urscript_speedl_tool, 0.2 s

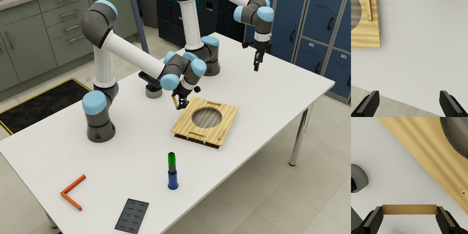R -27 1080 1389, -39 89 24, 30 37 -88, 77. L 405 942 1505, 1 100 -1, 41 1 91, 85. Camera 1202, -2 65 76, 100 3 0

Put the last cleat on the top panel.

speedl(in_tool([-0.016, 0.068, -0.028, 0.11, -0.35, 0.60]), a=5) # right
rq_move(60) # right
speedl(in_tool([0.000, 0.000, 0.000, 0.00, 0.00, 0.00]), a=5) # left
rq_move(0) # left
